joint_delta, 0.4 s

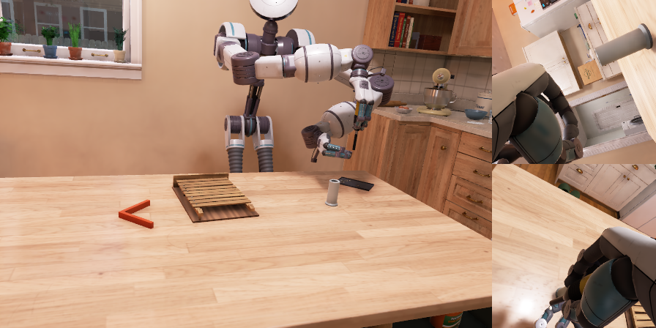R joints 102 8 -77 81 48 -102 83, 784 143 295, -15 -1 -99, 94 -32 -13, 19, tips 22 39 153, 33 78 155, 9 80 154. L joints 93 35 -113 106 -32 -85 37, 783 135 167, 77 64 -7, -64 75 -18, 0, tips 24 -49 133, 28 -65 135, 9 -56 78. Torso joints 490. Base. Camera 2050 -702 539, -91 30 -29, 29 96 8

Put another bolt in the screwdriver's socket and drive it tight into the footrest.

R536492439485558477644485t500523492i498492498m500486494 L501500500501500499499500t501495497i500502500m500501501
